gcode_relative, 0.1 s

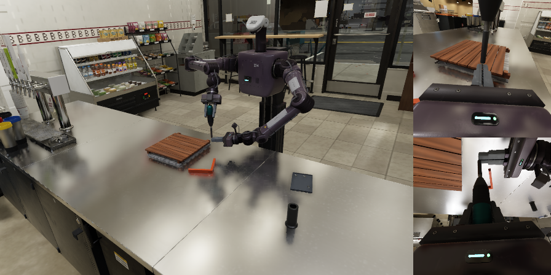R 539 14 247, 50 30 -81, -50 86 1, 36. L 523 18 88, 49 -86 -13, -87 -49 0, 2. Base. Camera 1479 1051 751, -60 -68 -42, -73 68 -6

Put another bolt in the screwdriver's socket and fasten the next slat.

T1 G91 G1 X0.9 Y0.1 Z0.0 A0.0 B0.0 C0.0 S26.4
T2 G91 G1 X0.0 Y0.0 Z0.0 A0.0 B0.0 C0.0 S0.0
